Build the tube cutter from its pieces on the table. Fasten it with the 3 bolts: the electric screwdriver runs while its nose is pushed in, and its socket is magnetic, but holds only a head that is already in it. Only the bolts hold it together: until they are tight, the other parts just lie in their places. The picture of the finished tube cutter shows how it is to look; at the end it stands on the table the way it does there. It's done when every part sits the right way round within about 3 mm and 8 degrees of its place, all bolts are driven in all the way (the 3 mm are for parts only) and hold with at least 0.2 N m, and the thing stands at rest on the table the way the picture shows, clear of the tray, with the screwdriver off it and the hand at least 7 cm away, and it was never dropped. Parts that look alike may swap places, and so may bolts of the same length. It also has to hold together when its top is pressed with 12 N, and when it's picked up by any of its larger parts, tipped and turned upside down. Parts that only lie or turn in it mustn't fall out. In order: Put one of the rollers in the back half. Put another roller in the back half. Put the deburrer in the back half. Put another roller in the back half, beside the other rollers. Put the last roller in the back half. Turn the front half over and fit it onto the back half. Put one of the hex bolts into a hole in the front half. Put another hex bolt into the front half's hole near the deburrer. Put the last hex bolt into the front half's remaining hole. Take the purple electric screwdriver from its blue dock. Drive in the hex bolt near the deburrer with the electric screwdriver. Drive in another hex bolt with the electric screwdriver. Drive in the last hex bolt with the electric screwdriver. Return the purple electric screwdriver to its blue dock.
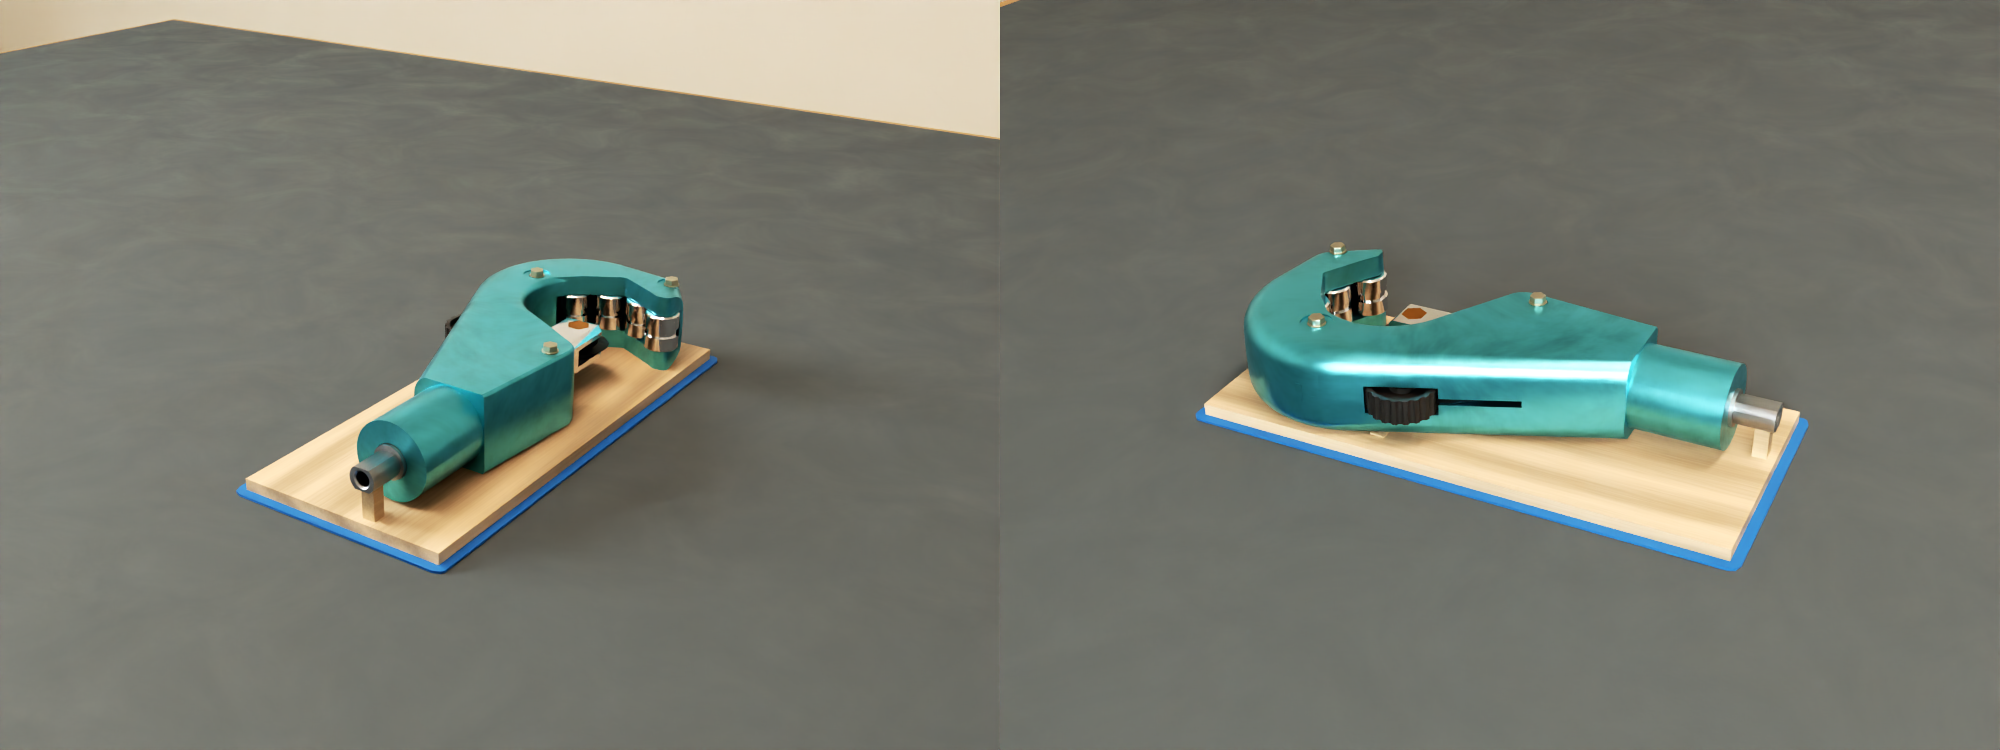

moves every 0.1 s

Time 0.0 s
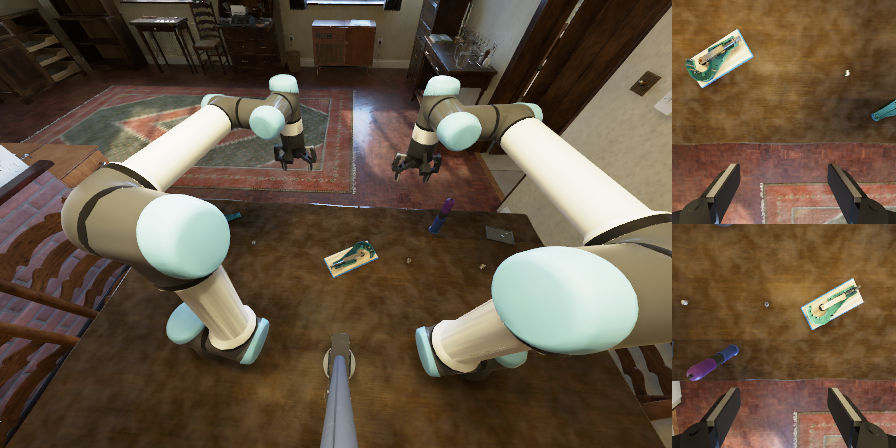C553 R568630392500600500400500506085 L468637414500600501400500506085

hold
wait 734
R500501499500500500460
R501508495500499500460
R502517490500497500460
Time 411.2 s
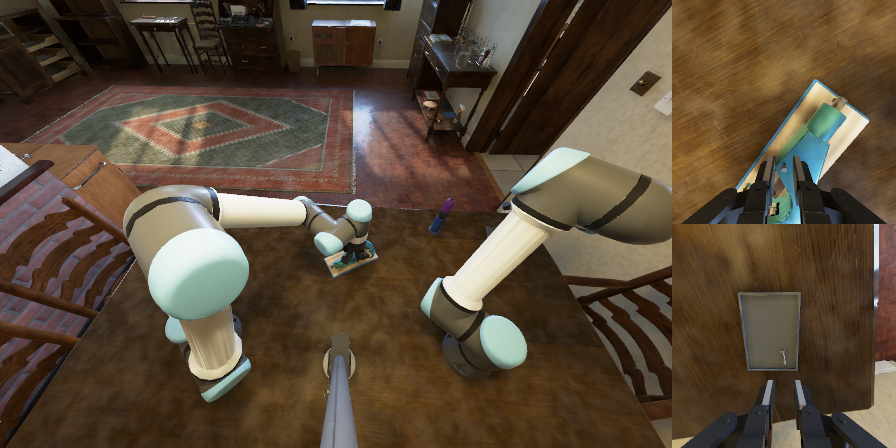C553 R705698397516599494529501596020 L522701356500600501412500548017

hold
R500501500500500500492 L500499500
R500508500 L500494500
R500517500 L500487500
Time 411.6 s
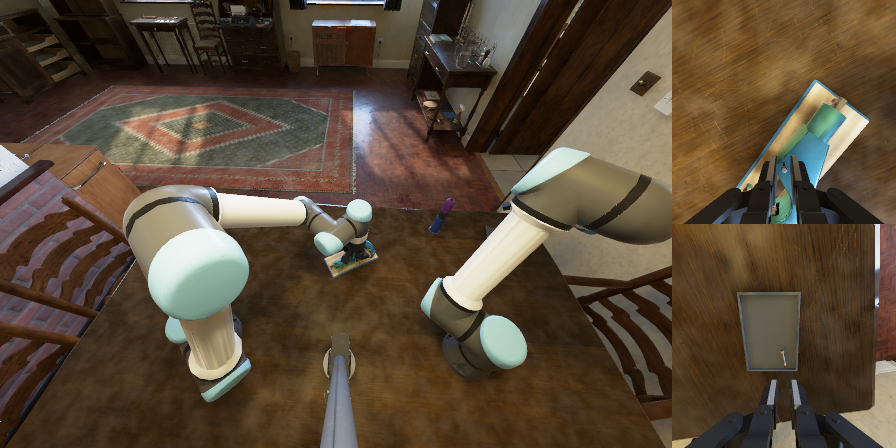C553 R705699397516599494529501596012 L522700356500600501412500548014

R500524500 L500479500
R500526500 L501473500
R500521500 L501475500
R500510500 L500482500
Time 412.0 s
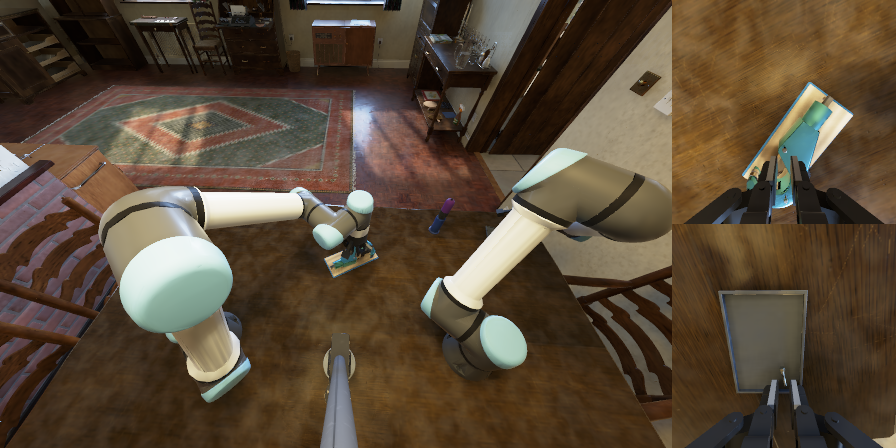C553 R705709397516599494529501596012 L522690356501600501412500548014

R500504500 L500491500
R500502500
R500502500500501500500
R500502500
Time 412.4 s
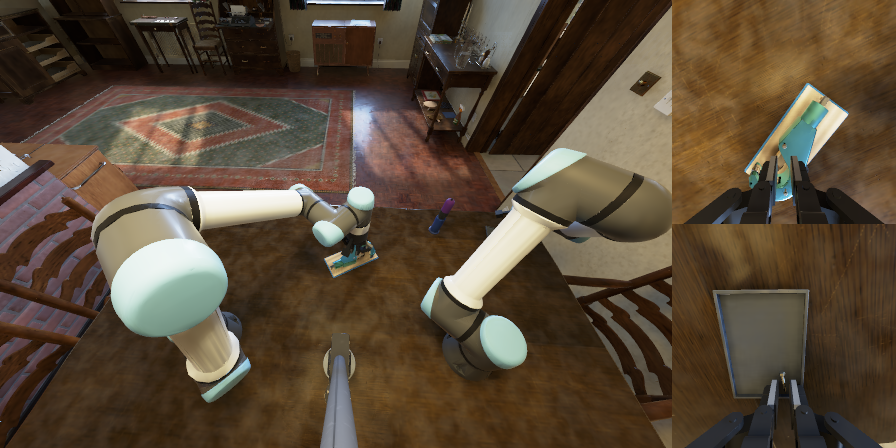C553 R705711397516599494529501596012 L522687356500600501412500548014

R499502499
R499502498
hold
R500501499500500500495
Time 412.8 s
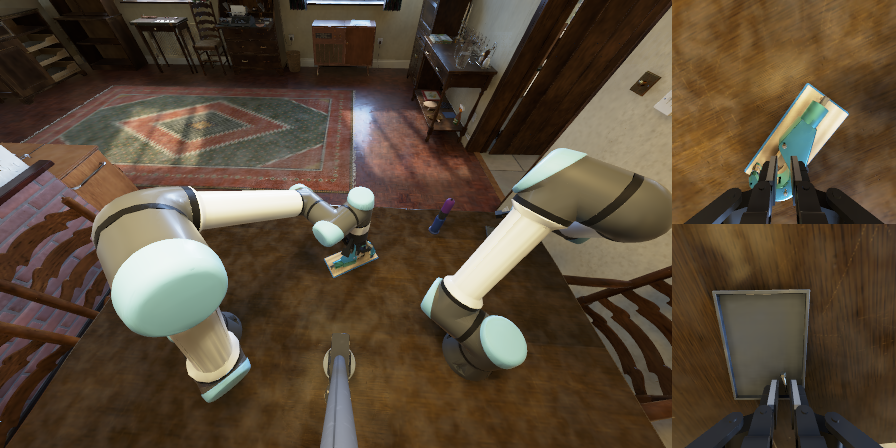C553 R705711396516599495530500595012 L522687356500600501412500548014

hold
hold
R500501499
R500501499500500500497
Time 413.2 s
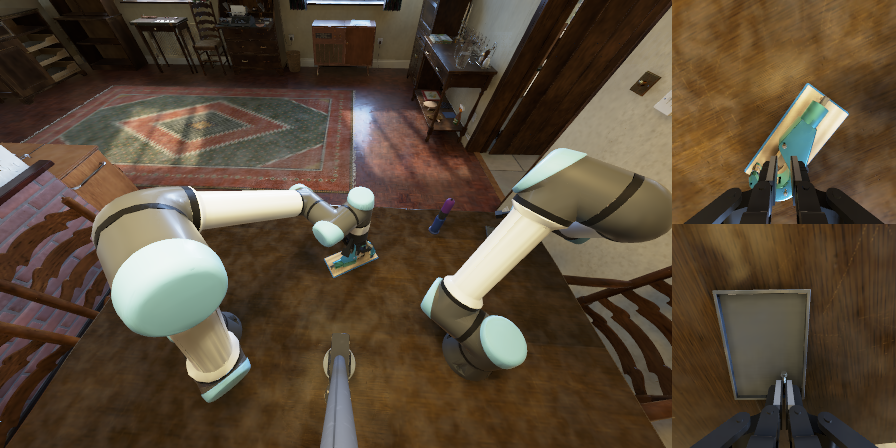C553 R705711396516599495530500595003 L522687356500600501412500548014

hold
hold
hold
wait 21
R500500500 L500499500500500500505
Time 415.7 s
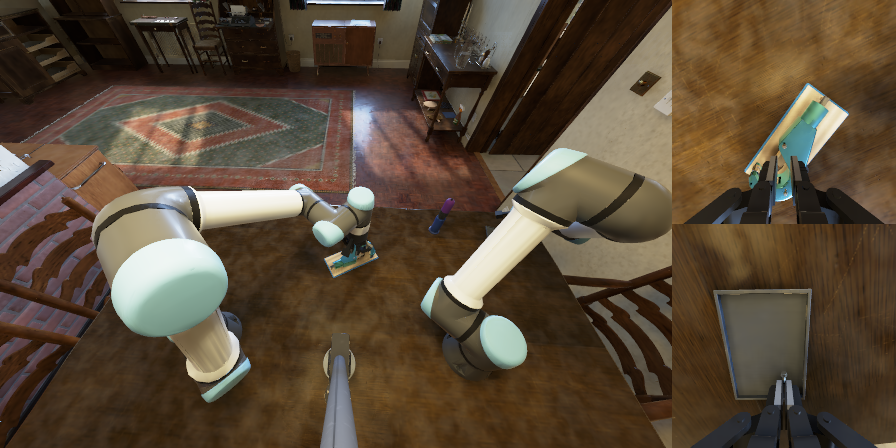C553 R705711396516599495530500595002 L522687356500600501412500548014

R499493500 L503498501501501499500
R498483500500499500500 L507495502502502497500
R492470499499498501500 L512492502503504496500
R483462497498497503500 L517489504503505495500
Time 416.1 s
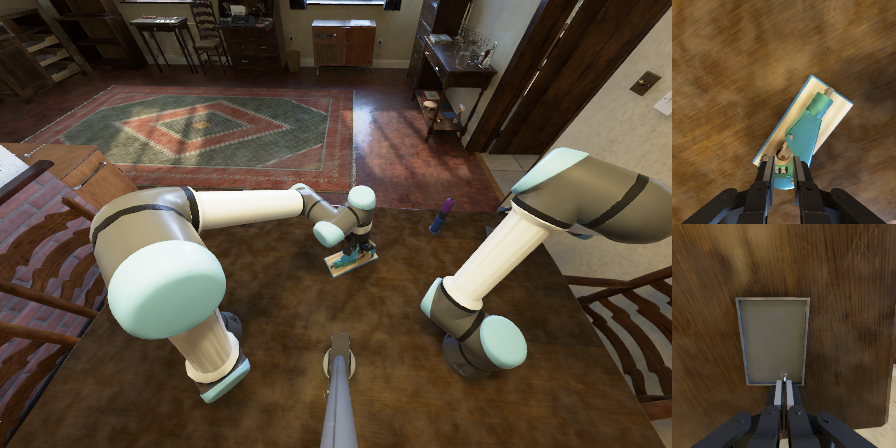C553 R702701395515599494528501596002 L526685357505600504415502552019

R473460497497494506500 L522487506504505494500
R464466497495492508500 L526485507505506493500
R458470495495490509500 L527484507506507492500
R456474492495490510500 L525485507506507492500
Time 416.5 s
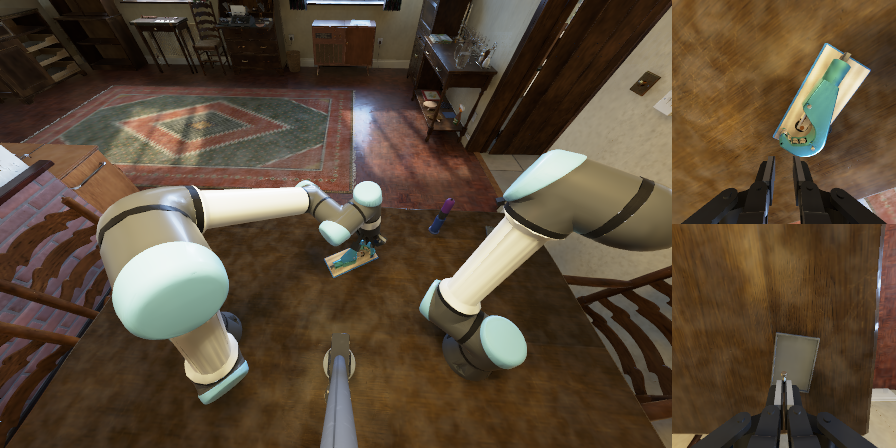C553 R689688394507599490517508598002 L536679360514598510419506559019

R455477491495490511500 L526485507506507492500
R454478492495490511500 L527485507507507492500
R454480493496490511500 L526486506507506492500
R451479493496490512500 L526485506507506492500
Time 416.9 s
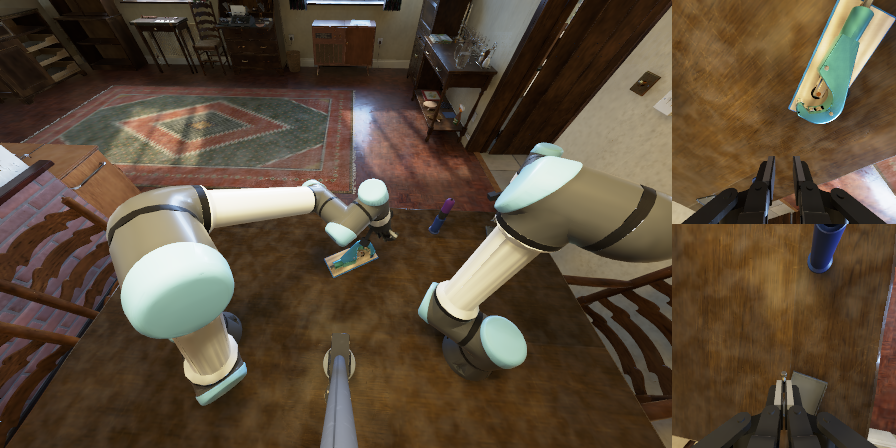C553 R666677389493598484497516599002 L549671363528594519428508569019

R450480493496490512500 L526484506507507493500
R451482494497490511500 L527484505507506493500
R451485495498490512500 L527484505507506493500
R451488495498491513500 L526484507508506492500
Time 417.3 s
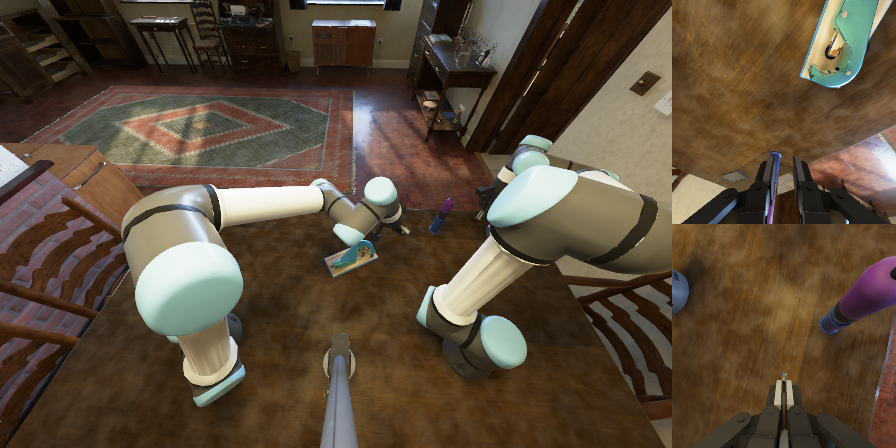C553 R645670387480595478480518596002 L561664366539589525435507576019

R450491495498491513500 L526484507508506493500
R448493494499490512500 L527486507508506493500
R447497494499490512500 L527488507508506493500
R447500494499491513500 L527493508507505494500
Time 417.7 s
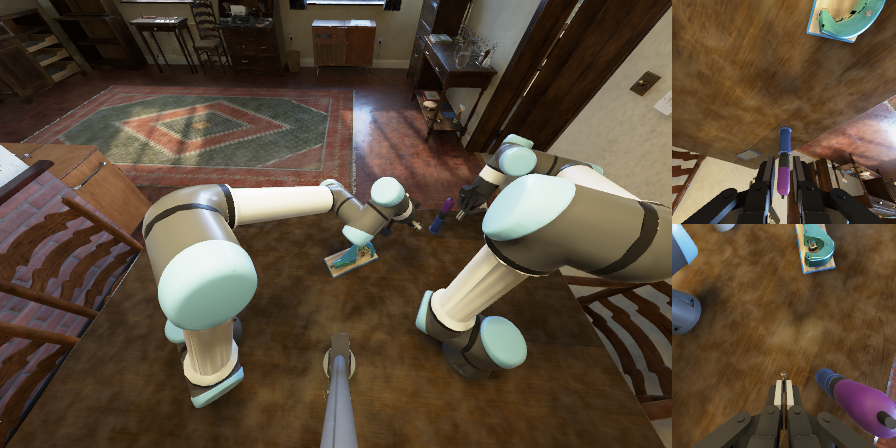C553 R622668384468590472463515592002 L573658369550581531443503582019

R446502494500491513500 L525501509505503496500
R446502495500492513500 L521509510503502497500
R448502494500492513500 L514510508502501498500
R454503492501493512500 L507508504
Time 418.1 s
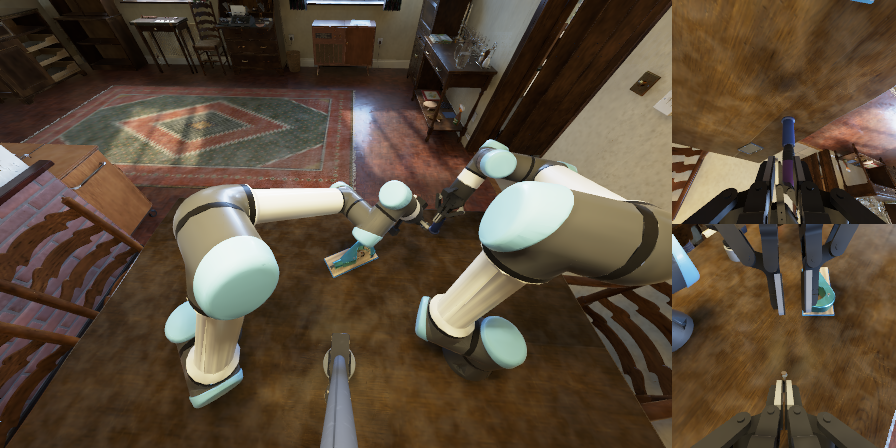C553 R599669381456584467450507586002 L581661373553578533445501584019

R464501494501495509500 L503504502
R476500497501496507500
R487500498 L500500500
hold
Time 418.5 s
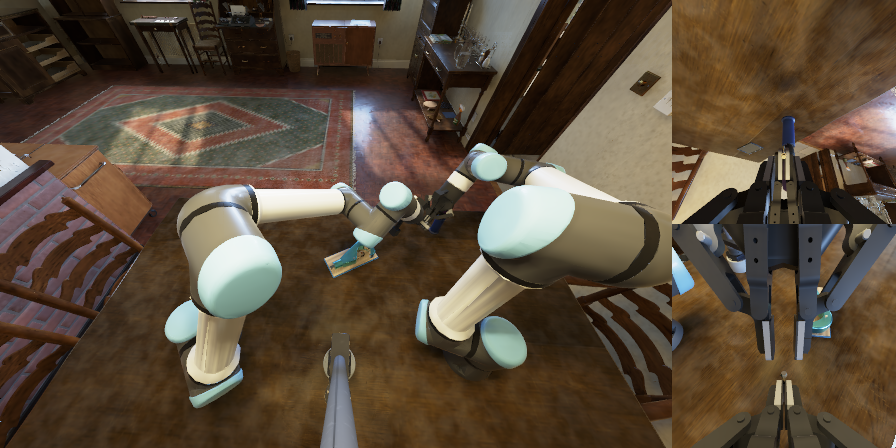C553 R590669379451580466445502584002 L581662373553578533445501584019

hold
hold
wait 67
L503505502
L506511504
